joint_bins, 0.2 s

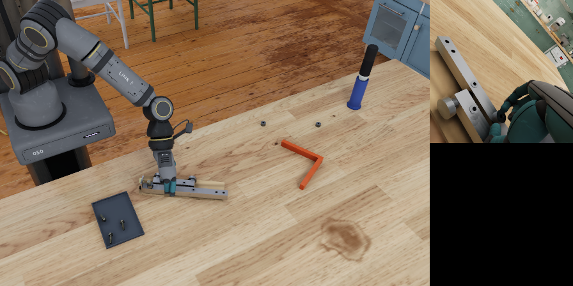R joints -22 37 21 103 -72 46 113, 480 238 25, 1 0 -100, 94 -35 0, 11, tips 15 22 90, 15 56 91, 6 36 62. Torso joints 463. Base. Camera 1115 5 846, -62 36 -70, 49 87 1

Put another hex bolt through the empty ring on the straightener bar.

135 116 131 136 129 119 113 35 128 128 128 128 128 128 128 128 128 128 128 128 128
